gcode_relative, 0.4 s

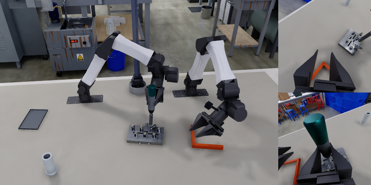R 369 34 189, 86 -28 -42, -30 -95 2, 31. L 481 201 110, 29 -71 -64, -93 -37 -2, 40. Camera 1211 -80 847, -81 6 -58, 8 100 -1

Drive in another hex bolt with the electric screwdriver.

T1 G91 G1 X-0.4 Y-2.5 Z-1.9 A0.3 B-0.1 C-0.2 S20.6
T2 G91 G1 X0.0 Y-0.1 Z0.0
